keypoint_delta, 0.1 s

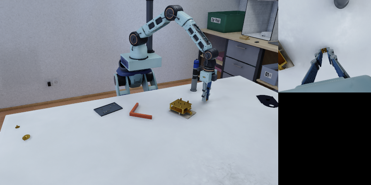R 414 632 1247, 1 100 0, 73 -1 69, 20. Base. Camera 663, 0 43 90, 100 1 0

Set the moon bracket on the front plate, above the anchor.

R500485500508500508492500492
